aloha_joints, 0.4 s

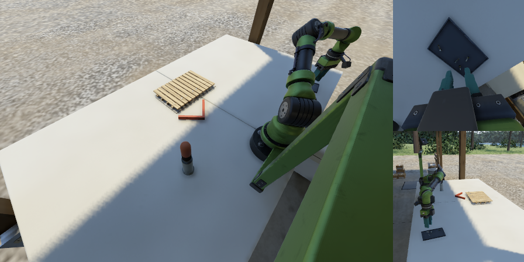R joints 60 66 -63 66 29 94 -115, 4 -545 826, 1 0 -100, -50 -87 0, 30. Camera 29 445 1297, 40 -44 -80, -74 -67 0
[1.054, 1.146, -1.107, 1.153, 0.513, 1.635, -2.009, 0.32]

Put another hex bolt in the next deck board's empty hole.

[1.060, 1.133, -1.145, 1.352, 0.874, 1.599, -2.236, 0.32]
